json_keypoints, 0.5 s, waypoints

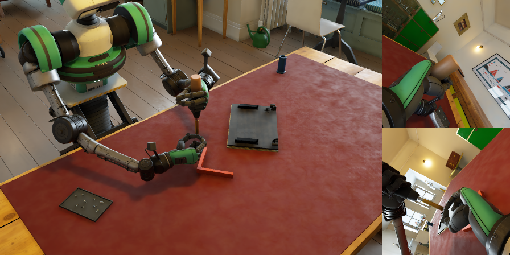R 581 100 897, -41 89 20, 91 42 -3, 0, tips 18 39 106, 19 52 108, 7 43 70, -10 41 62, -21 40 57. L 574 26 1070, -10 -99 1, -99 10 -2, 0, tips 14 -44 122, 23 -45 124, 5 -46 123, -9 -35 68, -21 -35 66. Base. Camera 1409 -653 1720, -62 54 -58, 66 75 0
{"right": {"points": [630.0, -6.8, 873.9, 572.2, 96.1, 897.8, 590.3, 104.5, 897.1], "thumb": [17.7, 38.9, 106.2], "index": [19.1, 51.6, 107.9], "middle": [6.8, 43.3, 70.0], "ring": [-9.7, 41.2, 62.3], "little": [-21.2, 40.1, 56.6]}, "left": {"points": [586.8, 145.6, 1069.4, 564.3, 27.3, 1070.0, 584.2, 25.2, 1070.3], "thumb": [14.2, -44.3, 121.7], "index": [23.2, -44.9, 123.8], "middle": [5.0, -45.9, 122.9], "ring": [-9.0, -34.5, 67.7], "little": [-21.5, -35.0, 66.3]}, "base": [0.0, 0.0, 0.000]}

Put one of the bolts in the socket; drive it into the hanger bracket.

{"right": {"points": [630.1, -7.2, 876.1, 572.1, 95.5, 900.1, 590.4, 104.1, 899.4], "thumb": [18.4, 40.9, 105.1], "index": [19.1, 49.9, 106.9], "middle": [6.7, 43.3, 69.9], "ring": [-9.7, 41.3, 62.3], "little": [-21.1, 39.6, 57.0]}, "left": {"points": [586.6, 145.6, 1070.8, 564.1, 27.3, 1070.5, 584.0, 25.2, 1070.9], "thumb": [18.3, -64.5, 112.6], "index": [15.9, -27.2, 113.7], "middle": [4.9, -35.4, 116.2], "ring": [-9.2, -38.3, 62.3], "little": [-20.8, -39.3, 58.6]}, "base": [0.0, -0.1, 0.000]}
